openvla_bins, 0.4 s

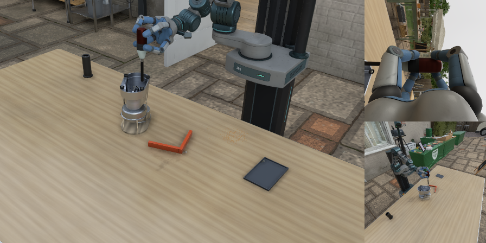R -139 -284 1367, -63 41 -66, -52 -85 -3, 47, tips 0 -32 156, 31 0 156, 0 34 155, -33 0 156. Base. Camera 888, 3 -84 -54

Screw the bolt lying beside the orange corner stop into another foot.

172 155 114 151 113 132 51 128 128 128 128 128 128 128 128 128 128 128 128 128 128 128
